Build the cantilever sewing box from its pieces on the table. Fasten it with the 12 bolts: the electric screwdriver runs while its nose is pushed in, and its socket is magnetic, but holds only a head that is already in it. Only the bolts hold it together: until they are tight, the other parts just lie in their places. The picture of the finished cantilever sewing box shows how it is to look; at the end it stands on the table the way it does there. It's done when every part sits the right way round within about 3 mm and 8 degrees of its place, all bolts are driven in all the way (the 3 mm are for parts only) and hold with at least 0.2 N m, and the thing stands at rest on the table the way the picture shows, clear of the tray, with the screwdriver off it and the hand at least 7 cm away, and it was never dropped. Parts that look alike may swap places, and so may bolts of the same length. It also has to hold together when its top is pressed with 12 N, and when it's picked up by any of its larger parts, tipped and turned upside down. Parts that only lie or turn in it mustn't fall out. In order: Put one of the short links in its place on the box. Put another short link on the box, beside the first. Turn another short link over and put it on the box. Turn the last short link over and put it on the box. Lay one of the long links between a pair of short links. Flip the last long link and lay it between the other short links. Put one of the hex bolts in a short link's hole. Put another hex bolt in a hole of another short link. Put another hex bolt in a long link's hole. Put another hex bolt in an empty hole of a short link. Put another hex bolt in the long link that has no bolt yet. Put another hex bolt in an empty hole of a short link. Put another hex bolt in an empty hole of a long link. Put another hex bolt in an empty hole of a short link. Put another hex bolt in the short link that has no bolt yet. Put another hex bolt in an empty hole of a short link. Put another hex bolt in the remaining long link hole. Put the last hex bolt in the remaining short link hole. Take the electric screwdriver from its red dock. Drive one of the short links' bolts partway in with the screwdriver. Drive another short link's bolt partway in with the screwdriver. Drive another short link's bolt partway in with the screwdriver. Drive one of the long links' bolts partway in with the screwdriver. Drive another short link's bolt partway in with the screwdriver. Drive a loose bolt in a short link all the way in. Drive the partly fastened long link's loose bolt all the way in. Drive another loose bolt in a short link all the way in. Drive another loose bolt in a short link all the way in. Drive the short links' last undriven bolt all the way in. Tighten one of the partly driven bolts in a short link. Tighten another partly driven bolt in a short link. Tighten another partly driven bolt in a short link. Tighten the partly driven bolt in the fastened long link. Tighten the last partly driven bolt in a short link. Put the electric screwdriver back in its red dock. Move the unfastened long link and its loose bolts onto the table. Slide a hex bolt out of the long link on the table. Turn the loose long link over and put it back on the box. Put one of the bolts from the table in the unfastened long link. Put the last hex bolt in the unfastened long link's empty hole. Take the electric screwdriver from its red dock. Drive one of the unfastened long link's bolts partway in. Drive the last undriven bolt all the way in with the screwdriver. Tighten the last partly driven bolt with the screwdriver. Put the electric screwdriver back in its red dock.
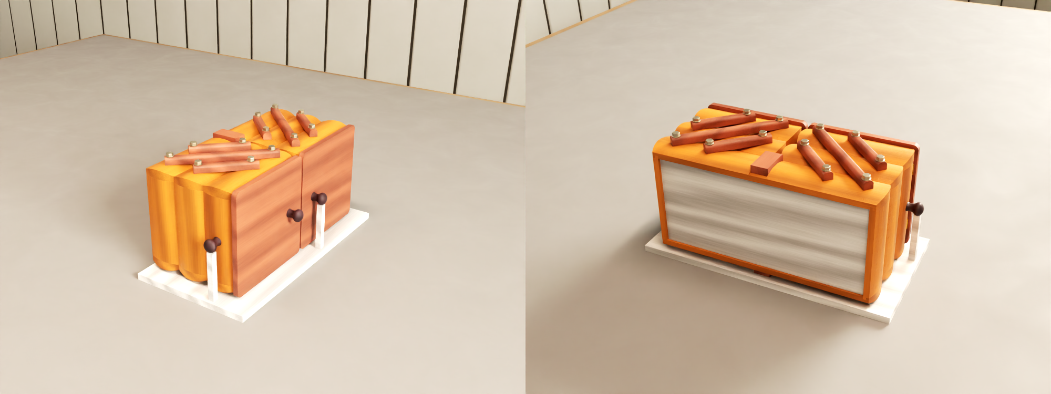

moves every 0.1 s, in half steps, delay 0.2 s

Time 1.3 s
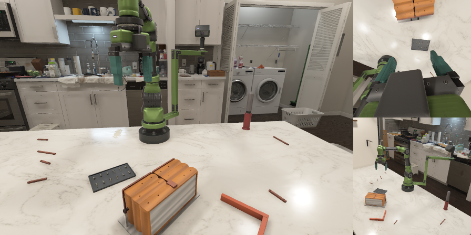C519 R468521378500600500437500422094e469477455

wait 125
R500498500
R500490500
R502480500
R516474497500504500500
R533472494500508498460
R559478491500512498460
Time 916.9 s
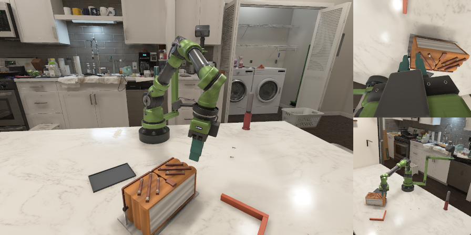C519 R515574366483598509456500410020e507495434

R533502537513554514500
R533502537515552514500
R536502538517552513500
R536504538516554511500
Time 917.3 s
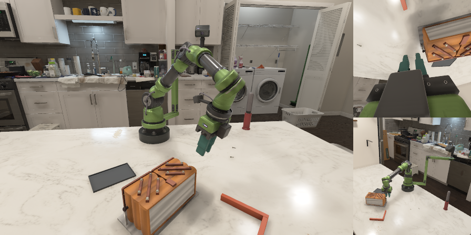C519 R522574374479594526424500436020e513501432

R536506538518554509500
R538508538520554507500
R538510540519554505500e515520495
R538512540519552503500
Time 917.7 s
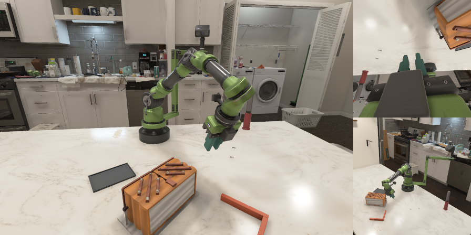C519 R529574381485589543406500467020e516505430

R536514542520552500500
R536514540520554498500
R538514540520554496500
R538514540519552494500
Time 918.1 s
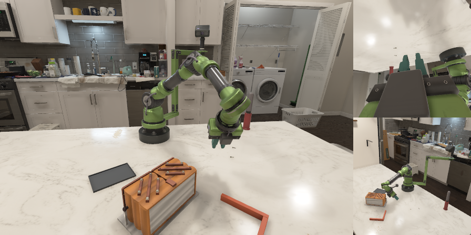C519 R538578391507580560401500512020e519508430

R534516539519552492500e521504527
R533518537519554492500
R537520536517554491500
R537520536514554487500
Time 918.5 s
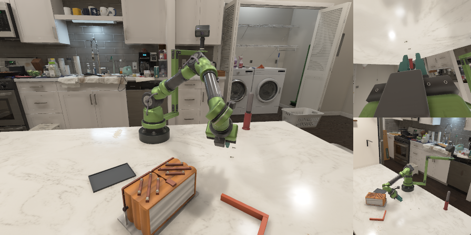C519 R545581399532571562411500546020e522509434

R535522536514554485500
R533526537514552485500e533518547
R533528535513552483500
R531532533511554482500
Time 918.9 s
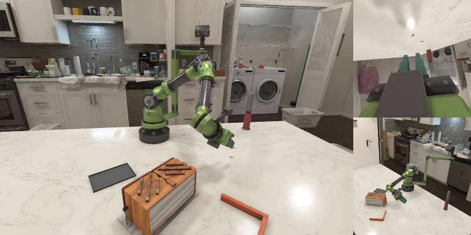C519 R554586408566558548441500581020e530511445

R528536531507554482500
R523538526505550483500e538546560
R518538519503544483500
R512534510501536486500
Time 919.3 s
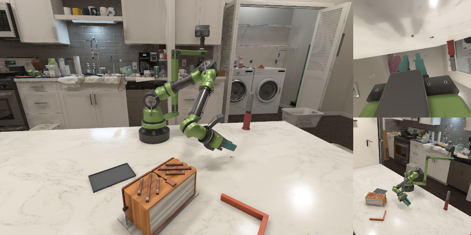C519 R559593414585547524473500596020e536516454

R505528505501524492500
R502520502501512496500
R500516500
R500512498500502500500
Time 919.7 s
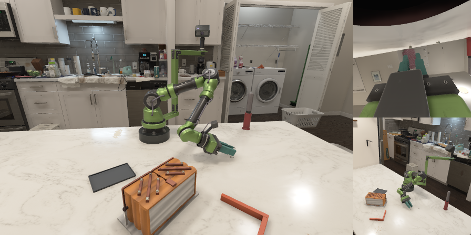C519 R561600416592539504496500600020e541526463

hold
hold
hold
hold
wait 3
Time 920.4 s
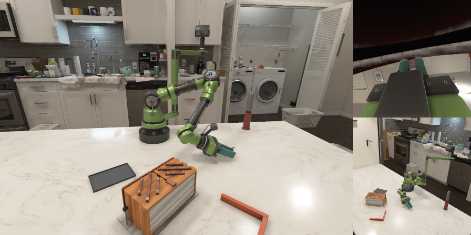C519 R561602416592539503497500600020e542527462

hold
R500500500500500500496
R498502502500496500500
R498506502500492498500
R500508502500494498506
R500510502e504512499
R500508500
R500506500
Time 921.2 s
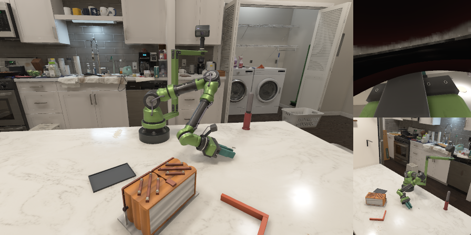C519 R561603417592538506493500600016e542529460

hold
R498502500
hold
R500502500
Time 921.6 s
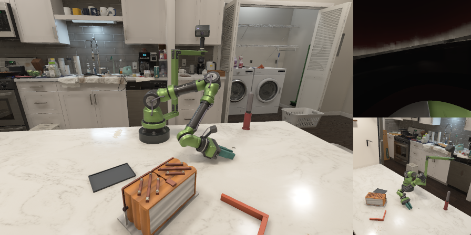C519 R561604417592538506493500600016e542530460

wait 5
R500502500500500502503
R500500500500500502503
R500498500500500500503
R498498500500500500503
R500500500500500500495
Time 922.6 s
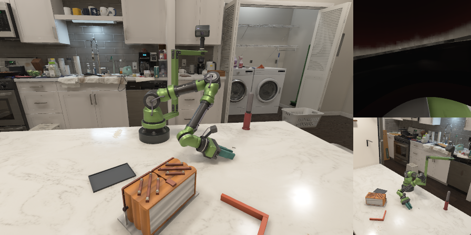C519 R561604417592539506493500600019e542529460

R500502500
hold
R500502500
R500502500500500500486
